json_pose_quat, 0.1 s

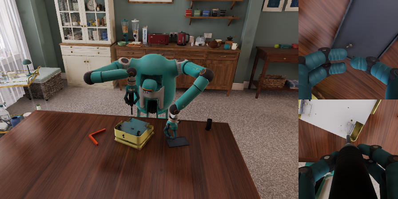R 279 -134 234, -1 -2 -100, 8 -100 2, 21, tips 0 -19 146, 12 22 146, -12 17 146. L 415 157 37, 1 -8 -100, 76 64 -5, 5, tips 0 12 129, 12 -10 131, -12 -10 130. Base. Camera 1551 108 922, -89 -8 -46, -9 100 1
{"right": {"position": [0.279, -0.134, 0.234], "rotation": [0.012, 0.999, 0.041, -0.003], "gripper": 0.021, "thumb": [0.000, -0.019, 0.146], "index": [0.012, 0.022, 0.146], "middle": [-0.012, 0.017, 0.146]}, "left": {"position": [0.415, 0.157, 0.037], "rotation": [0.021, 0.421, 0.906, -0.037], "gripper": 0.005, "thumb": [0.000, 0.012, 0.129], "index": [0.012, -0.010, 0.131], "middle": [-0.012, -0.010, 0.130]}, "base": [0.000, 0.000, 0.000]}

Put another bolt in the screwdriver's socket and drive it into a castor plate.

{"right": {"position": [0.279, -0.133, 0.235], "rotation": [0.012, 0.999, 0.041, -0.004], "gripper": 0.006, "thumb": [0.000, 0.011, 0.131], "index": [0.012, -0.008, 0.131], "middle": [-0.012, -0.003, 0.138]}, "left": {"position": [0.414, 0.156, 0.018], "rotation": [0.044, 0.436, 0.896, -0.066], "middle": [-0.012, -0.011, 0.130]}}
